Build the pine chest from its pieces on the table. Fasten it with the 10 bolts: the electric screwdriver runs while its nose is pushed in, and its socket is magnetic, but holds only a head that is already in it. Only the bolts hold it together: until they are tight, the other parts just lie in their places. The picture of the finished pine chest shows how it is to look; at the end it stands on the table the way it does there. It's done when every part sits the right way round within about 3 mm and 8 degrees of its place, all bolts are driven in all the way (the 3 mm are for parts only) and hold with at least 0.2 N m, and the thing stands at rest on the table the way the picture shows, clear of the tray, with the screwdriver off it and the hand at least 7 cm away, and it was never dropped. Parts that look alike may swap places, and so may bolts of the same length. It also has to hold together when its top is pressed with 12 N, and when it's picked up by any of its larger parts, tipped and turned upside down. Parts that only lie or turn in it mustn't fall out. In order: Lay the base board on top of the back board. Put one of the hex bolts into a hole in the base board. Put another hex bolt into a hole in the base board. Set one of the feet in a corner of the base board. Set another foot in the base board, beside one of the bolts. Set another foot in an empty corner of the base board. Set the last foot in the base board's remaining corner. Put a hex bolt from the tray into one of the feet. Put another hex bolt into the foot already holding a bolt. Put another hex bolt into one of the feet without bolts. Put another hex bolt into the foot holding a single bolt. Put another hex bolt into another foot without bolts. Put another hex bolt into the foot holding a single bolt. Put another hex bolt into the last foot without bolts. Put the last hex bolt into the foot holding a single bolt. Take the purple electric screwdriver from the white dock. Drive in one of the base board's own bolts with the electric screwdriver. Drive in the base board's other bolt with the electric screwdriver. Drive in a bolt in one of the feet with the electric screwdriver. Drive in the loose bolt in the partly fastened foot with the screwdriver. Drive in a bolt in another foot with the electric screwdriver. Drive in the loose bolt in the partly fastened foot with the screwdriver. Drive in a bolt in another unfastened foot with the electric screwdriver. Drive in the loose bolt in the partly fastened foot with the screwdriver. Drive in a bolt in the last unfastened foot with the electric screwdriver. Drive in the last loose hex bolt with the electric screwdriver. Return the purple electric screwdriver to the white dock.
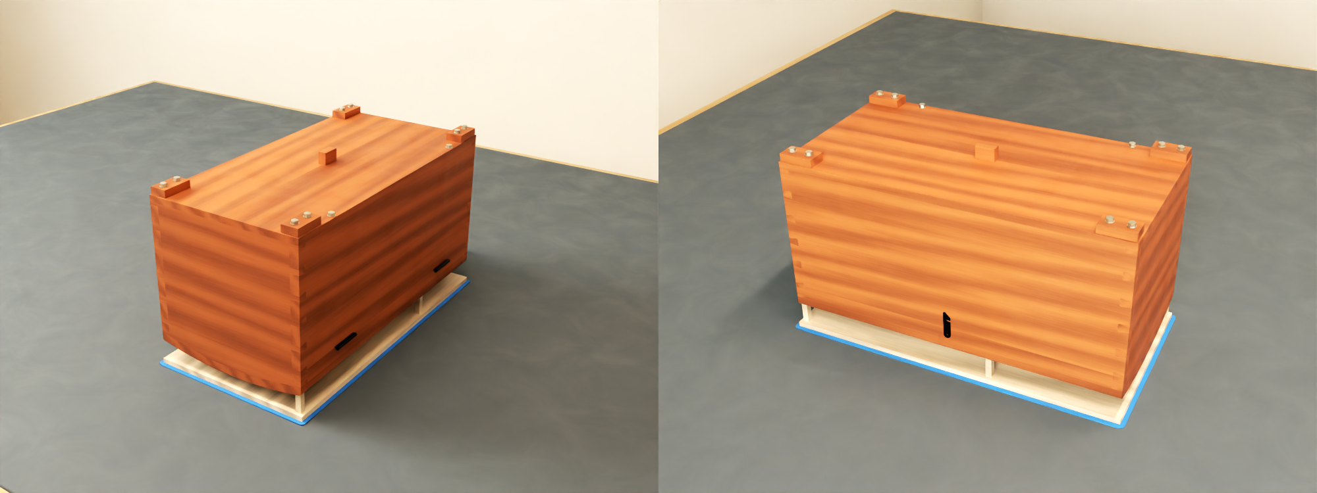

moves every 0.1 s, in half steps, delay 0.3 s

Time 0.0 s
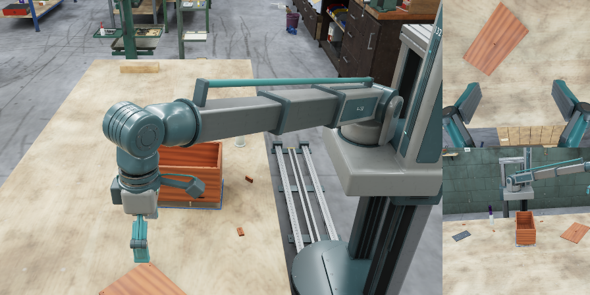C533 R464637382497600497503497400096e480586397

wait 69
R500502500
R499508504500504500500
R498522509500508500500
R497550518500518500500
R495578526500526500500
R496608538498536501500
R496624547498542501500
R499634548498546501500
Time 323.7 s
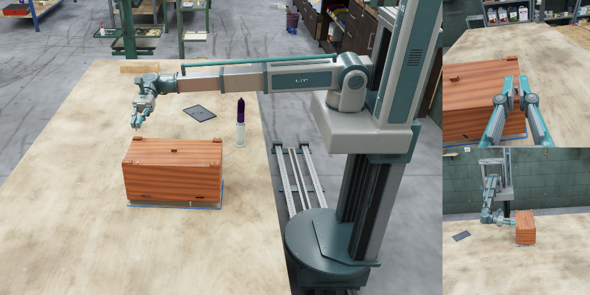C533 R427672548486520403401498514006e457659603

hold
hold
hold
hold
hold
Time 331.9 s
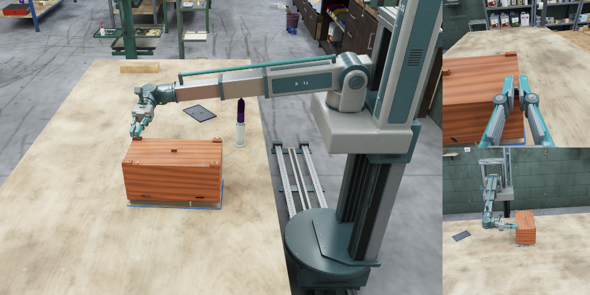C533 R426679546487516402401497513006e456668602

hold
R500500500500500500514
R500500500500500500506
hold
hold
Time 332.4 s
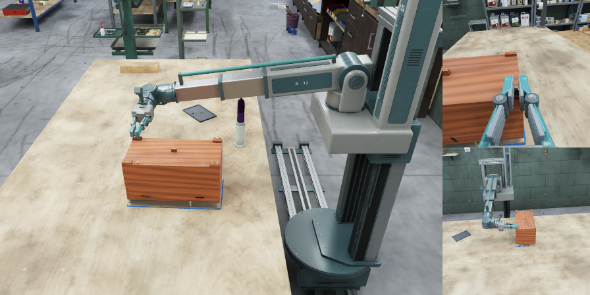C533 R426679546487516402401497513006e456668602

hold
R500498500
R501494502
R501488504
R505482509502500499503
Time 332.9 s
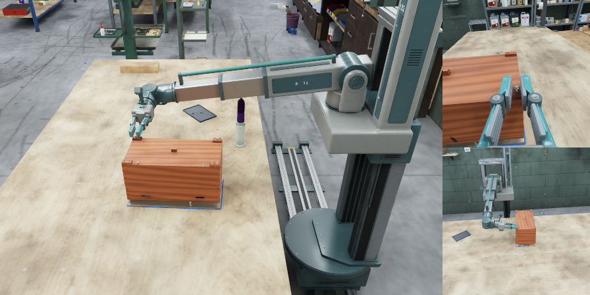C533 R426679546487516402401497513012e456668602

R509482524508502498500
R517490545515506496500
R528506571524510491495
R539522595534514488500
R549534615539516485500
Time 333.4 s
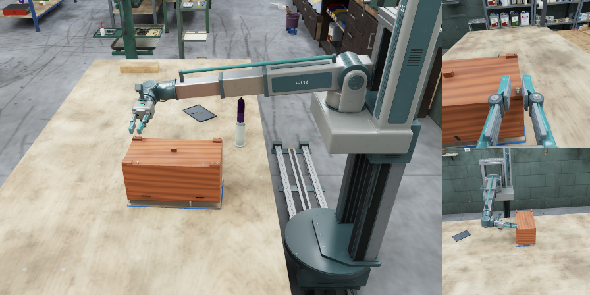C533 R427676548487518403401497513015e456665603

R553540629543518482506
R553542637545518481500
R552540639544520479500
R552538639544522479500
R551536637544524479500
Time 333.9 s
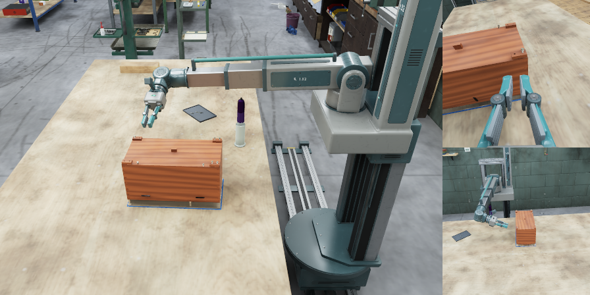C533 R435681567480541411403502523011e467658615

R552534639544524479500
R552532641544524477500
R555534643544524477500
R559536643543526475500
R559538643543528475500
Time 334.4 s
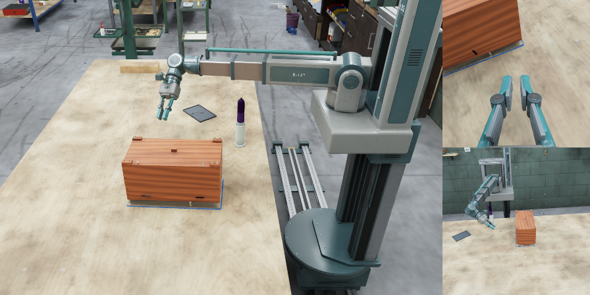C533 R445689594476567430408506538011e480651629

R558536641542528474500
R560536639542528474500
R562534638541528474500
R559534637541528474500
R557532636541528474500
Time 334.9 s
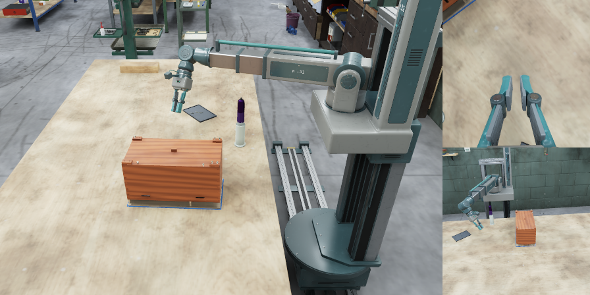C533 R456696621478586455417508556011e490647640

R556534632542528472500
R557536629540528472500
R557538623539526475500
R552542612533524478500
R541546588526518482500
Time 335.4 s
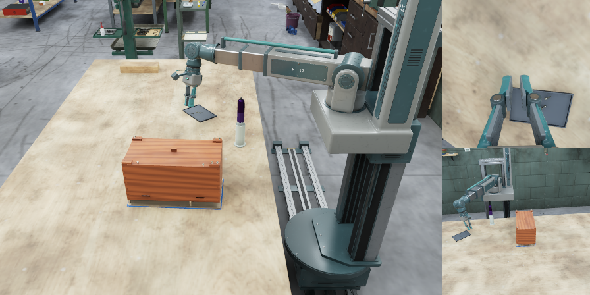C533 R467703647488598482431505572011e495646649

R528548563517512487500
R515542537510506493500
R505530519
R500518508
R497510505
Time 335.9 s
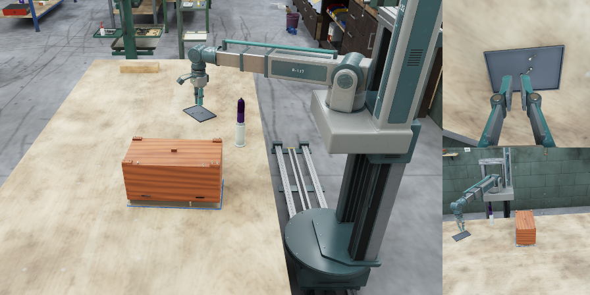C533 R476711665500600501441499581011e498651656

hold
hold
R500502500
hold
hold
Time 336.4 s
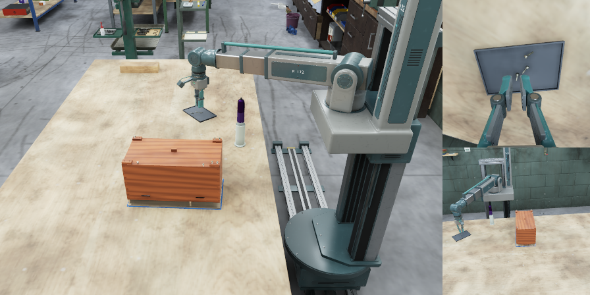C533 R476714667501600503441498581011e497655657

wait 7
R500502500500502500500
R502510499500508500500
R505520496500514500500
R509532495499522498500
R510538493499526498500
R507536496500522500500
R503530497
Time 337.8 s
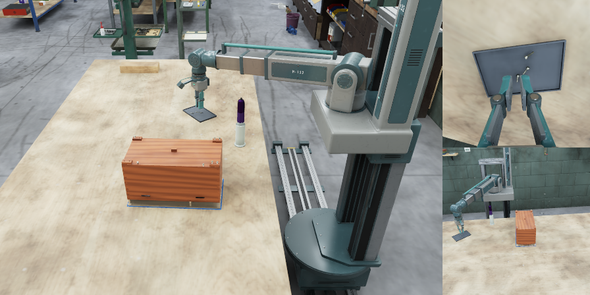C533 R476716667501600502445498583011e497656657

R499522498
R501516498
R501510496
R502506493
R502504491
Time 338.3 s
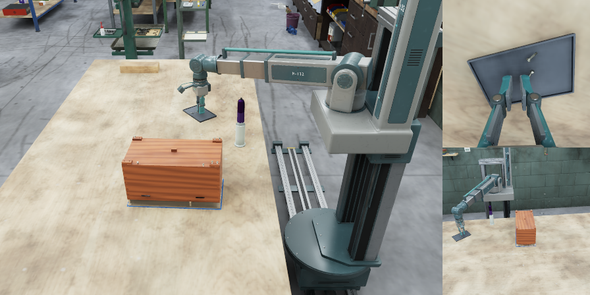C533 R477722666501600502455498589011e499661657

R503502489
R503502489
R503502489
R503502489
R504498491
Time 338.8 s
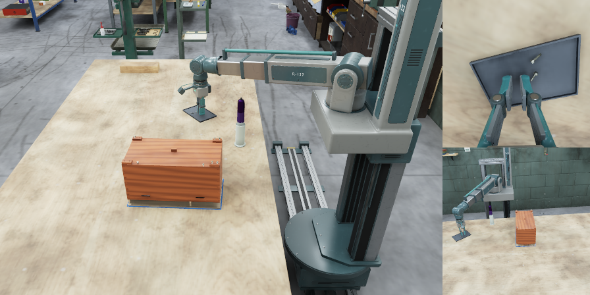C533 R477723665501600502455498589011e499662655

R504492493
R501482498
R495472504
R490466509
R489468511
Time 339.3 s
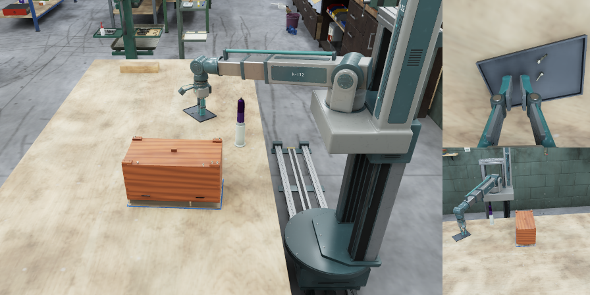C533 R478722663501600502455498589011e500662654

R491474511
R494484508
R497490505
hold
hold
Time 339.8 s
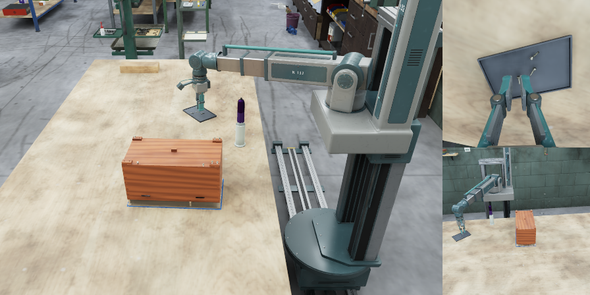C533 R477717665501600502455498589011e498657655

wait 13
R500502500
R500506500
R500514500500498500500
R500526500500494500500
R498538501500492500500
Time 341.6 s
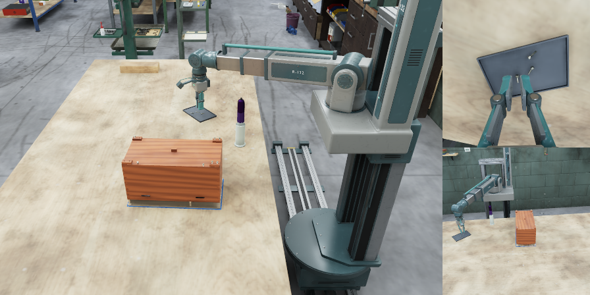C533 R476716665501600502455498589011e498656655

R498542501500492500500
R498538501
R500528500500496500500
R500518500
hold
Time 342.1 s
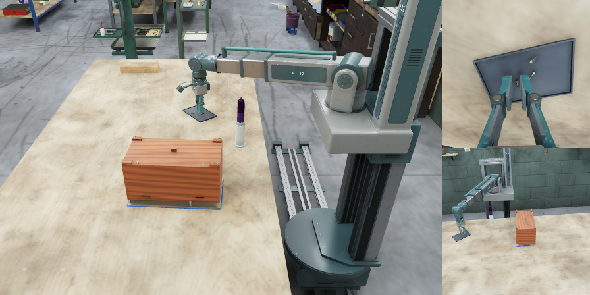C533 R476720665501600502452499588011e498660655

hold
R500502500
R500502500500500500494
R500502500500500500494
R500502500500500500494
hold
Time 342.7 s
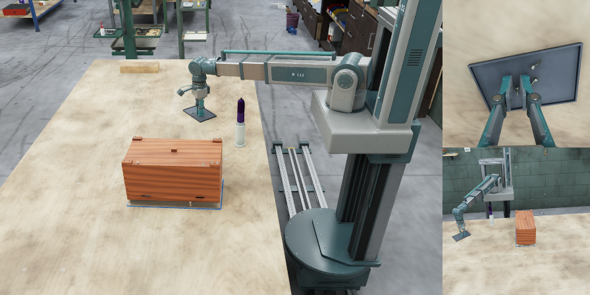C533 R476724665501600502450498587011e498663655

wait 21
R500498500
R498494499
R497484497
R496474493499500502500
R492464477496496509500
R484456457492492517500
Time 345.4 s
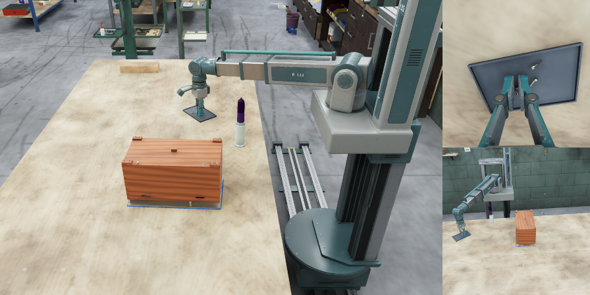C533 R476724665501600502450498587006e498663655

R471450427487488529500
R460446401482486538500
R454444382479484545500
R452444372476484548500
R451444368477484550500
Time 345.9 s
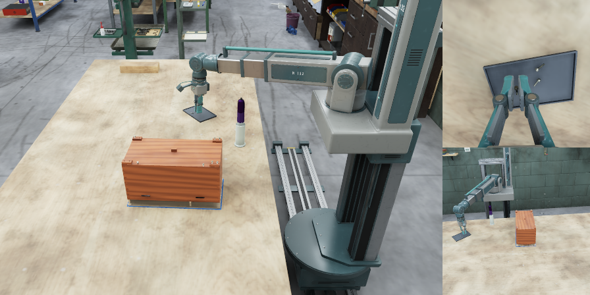C533 R474717660494600499448497585006e500658652

R450448365475486551500
R449448363474486549500
R448446361474488547500
R451448362473490545500
R454450365473490543500
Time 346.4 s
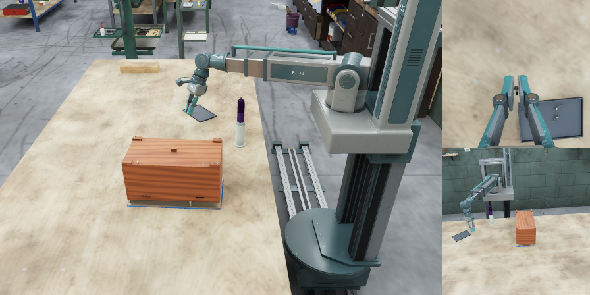C533 R465707636465592484441492580006e507652639

R453450368472492541500
R449446369472492539500
R448446367471494537500
R450446367471496537500
R452448366470498535500
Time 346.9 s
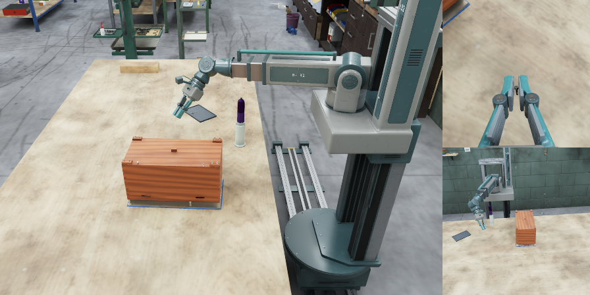C533 R455697610442574466438487577006e511653625

R454446367470498533500
R454444367471498529500
R455440369470500527500
R453442368470502525500
R453446368469502523500
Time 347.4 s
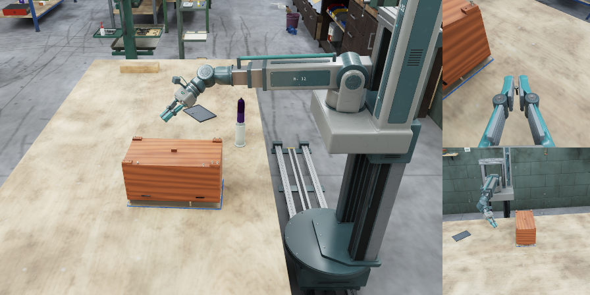C533 R445686585428551453439487578006e510655610

R454450372470504519500
R458454381473504516500
R466468400477504513500
R472486423482504509500
R480508450487502506500
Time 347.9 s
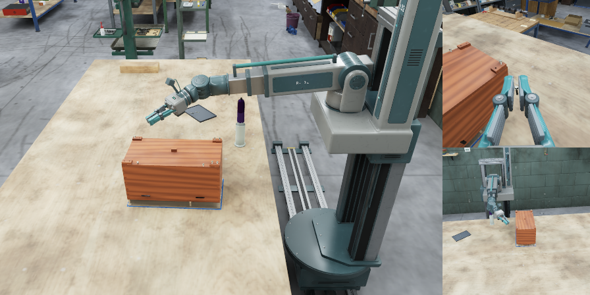C533 R436675560421529446441492581006e505657593

R488520472
R494522487
R498518494
hold
hold
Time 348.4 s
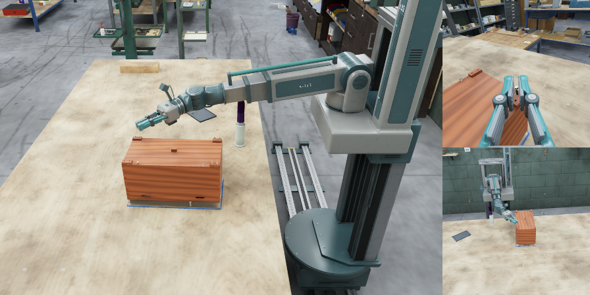C533 R431672545419518445443498582006e501660582

hold
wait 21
R502500499498500501500
R502502499496500499500
R502502499495500497500
hold
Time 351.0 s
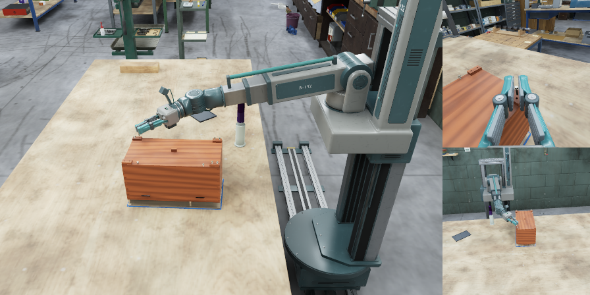C533 R431675545419518444443499582006e500662581

hold
hold
hold
hold
hold
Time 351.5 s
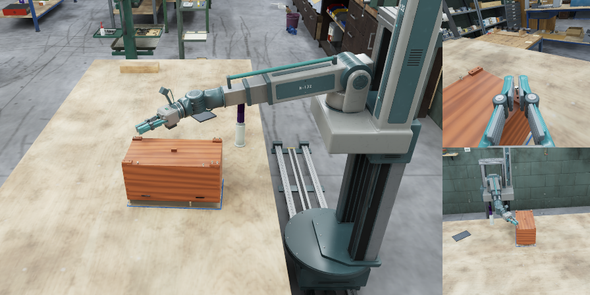C533 R431675545419517444443501582006e501663581

hold
R502506499
R500512500
R500518500
R500522500
R500520500
R500516500
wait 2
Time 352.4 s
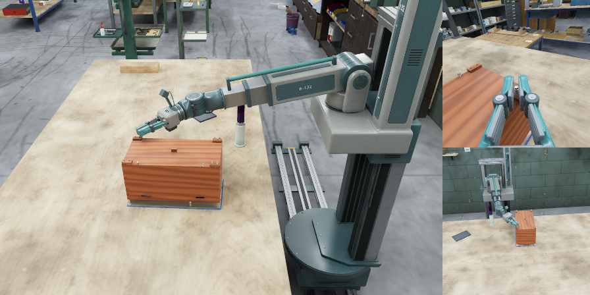C533 R431677545419517444443501582006e501664581

hold
hold
hold
hold
hold
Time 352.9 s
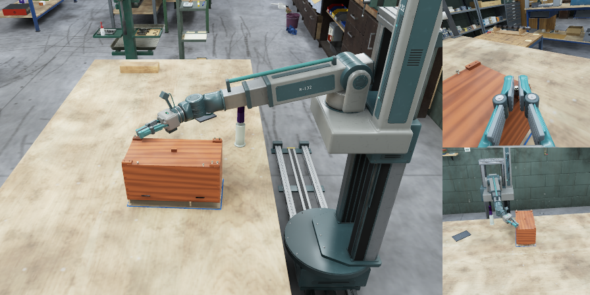C533 R431679545419517444443501582006e501666581

hold
hold
hold
hold
hold
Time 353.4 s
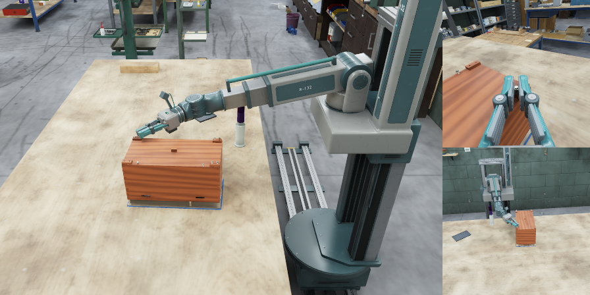C533 R431679545419517444443501582006e501666581

hold
hold
hold
hold
hold
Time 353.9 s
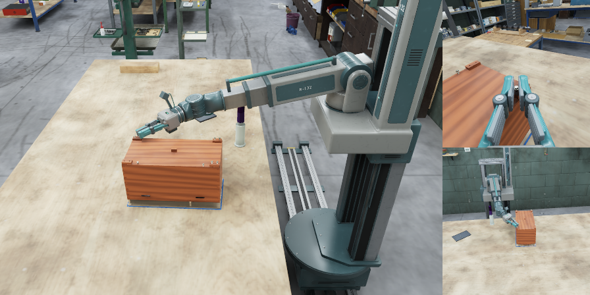C533 R431679545419517444443501582006e501666581

hold
hold
hold
hold
hold
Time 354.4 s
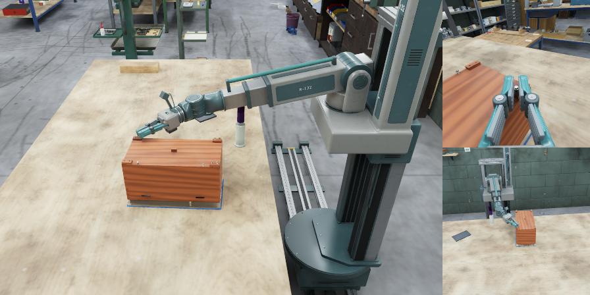C533 R431679545419517444443501582006e501666581

hold
hold
hold
hold
hold
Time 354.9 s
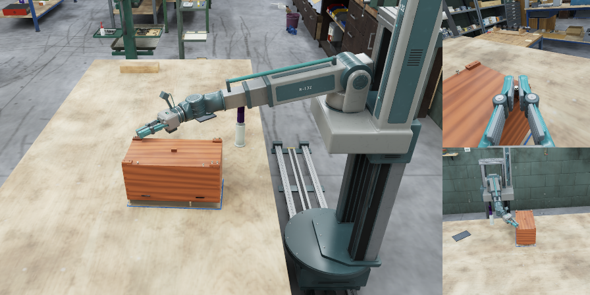C533 R431679545419517444443501582006e501666581

hold
hold
hold
hold
hold
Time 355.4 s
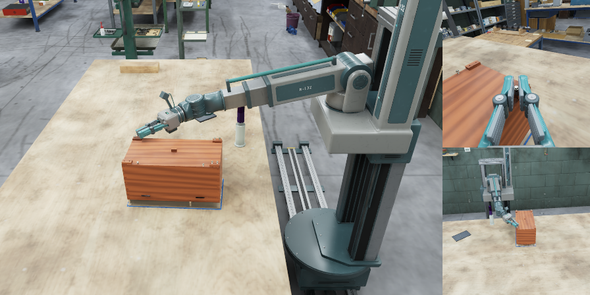C533 R431679545419517444443501582006e501666581

hold
hold
hold
hold
hold
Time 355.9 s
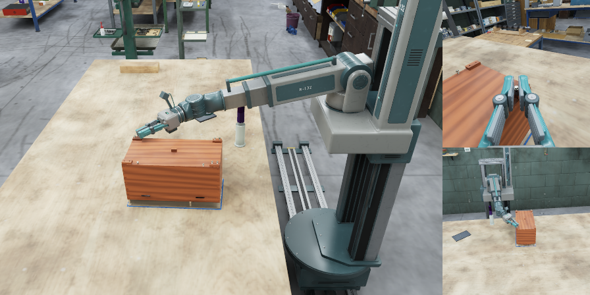C533 R431679545419517444443501582006e501666581

hold
hold
hold
hold
hold
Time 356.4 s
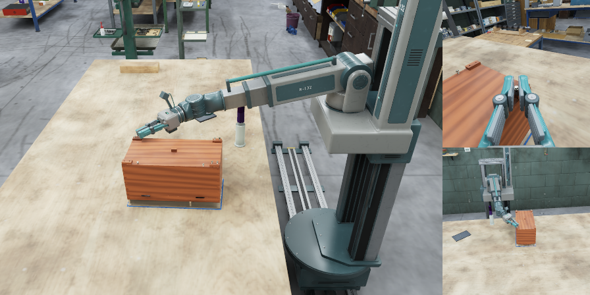C533 R431679545419517444443501582006e501666581

hold
hold
hold
hold
hold
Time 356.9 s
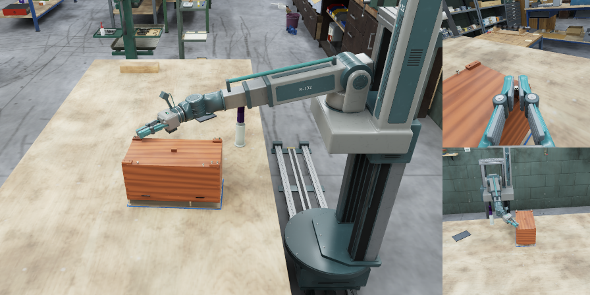C533 R431679545419517444443501582006e501666581

R499500498500500500506
hold
hold
R500500500
hold
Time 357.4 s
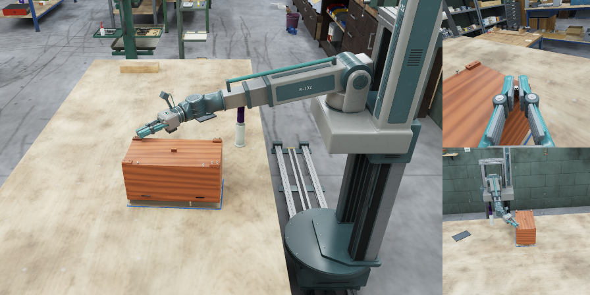C533 R431679545419517444443501582006e501666581

R500498500
R500494500
R501488502
R500482508502500499503
R507482525506498498500
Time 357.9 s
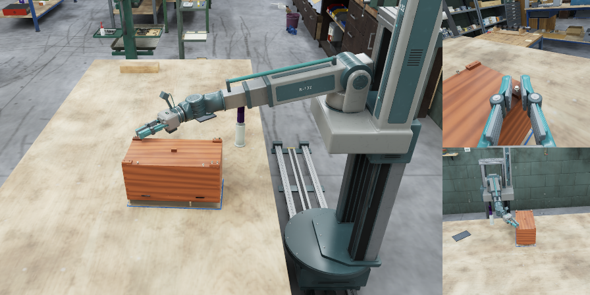C533 R431679544419517444443501582013e501666581

R512488544510496497500
R522502573517496495496
R529514598523494494500
R539526618528494490500
R544534633532492487500
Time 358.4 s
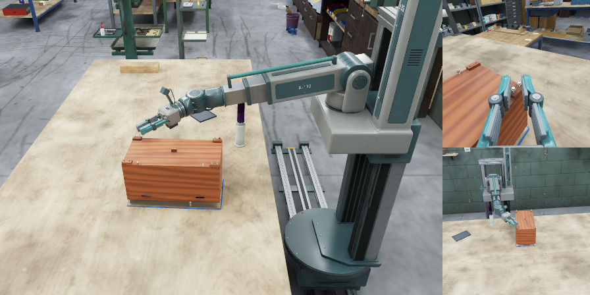C533 R432676547420519444443500582016e501663583

R546538643533494483500
R545538647534494480500
R545538645535496476500
R542538644534498474500
R541540644533500470500
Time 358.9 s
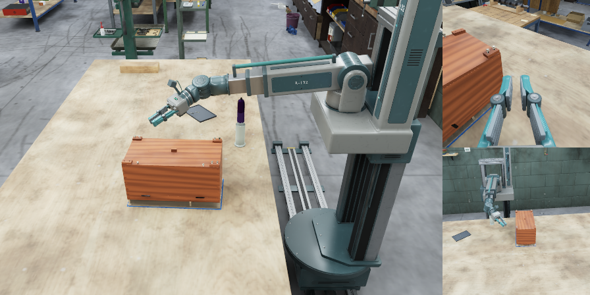C533 R440681571424536446438488578011e506659601

R539540645534500467500
R539540645534502466500
R540538643533502464500
R542536644533504462500
R542536644532506458500
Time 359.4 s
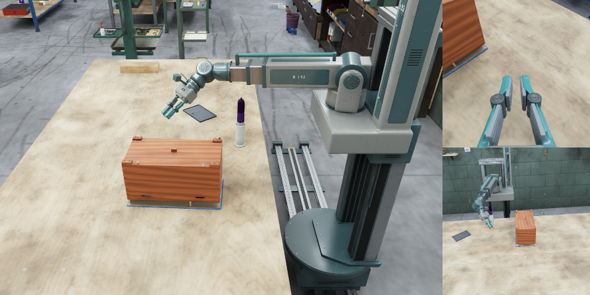C533 R448689599434560455435483574011e509654620

R542540644531508456500
R540542643531510454500
R542542644532510452500
R546540643532512450500
R548540642531514448500
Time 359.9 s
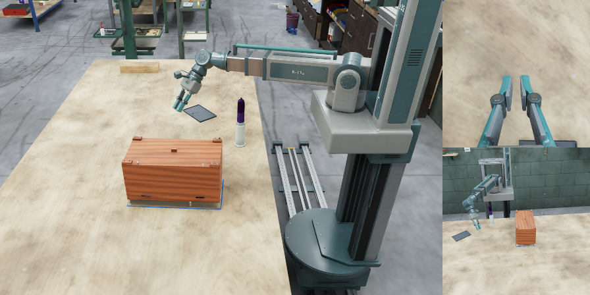C533 R456697626451582471433485572011e507649635

R550542640529516446500
R545540631527516449500
R539538618524516452500
R528538592519512464500
R517542562513508473500
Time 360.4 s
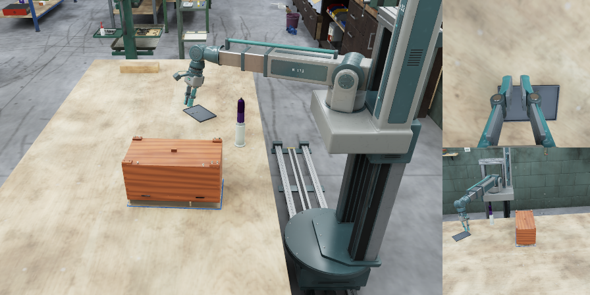C533 R466705653480598492435493576011e500648649

R508536535
R500528516504502493500
R500518508
R499512504
hold
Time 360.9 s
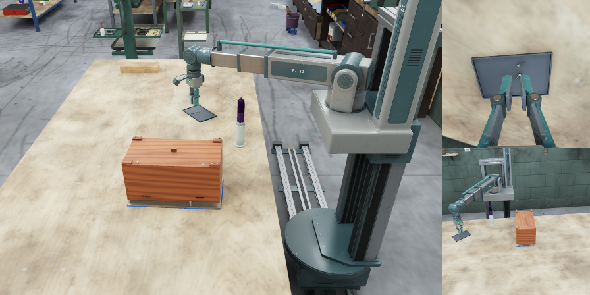C533 R470712668500600502440498580011e492653658

hold
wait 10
R500502500500506500500
R501506504500514500500
R500510506500526500500
R501516510500538500500
